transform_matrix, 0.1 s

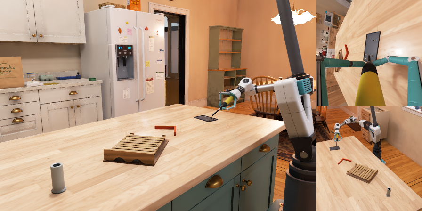R 618 -239 62, 35 72 -60, -48 -41 -78, 20, tips 0 -17 166, 15 8 166, -13 6 165. Base. Camera -243 1280 446, 68 -71 -20, -72 -69 -1
matrix: 0.808 -0.476 0.347 0.618 -0.553 -0.411 0.725 -0.239 -0.203 -0.778 -0.595 0.062; gripper: 0.020; thumb: 0.000 -0.017 0.166; index: 0.015 0.008 0.166; middle: -0.013 0.006 0.165
base: 0.000 0.000 0.000

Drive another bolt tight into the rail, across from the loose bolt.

matrix: 0.944 -0.207 0.255 0.629 -0.325 -0.472 0.820 -0.219 -0.049 -0.857 -0.513 0.047; gripper: 0.005; thumb: 0.000 0.005 0.152; index: -0.007 -0.006 0.148; middle: 0.012 -0.010 0.143
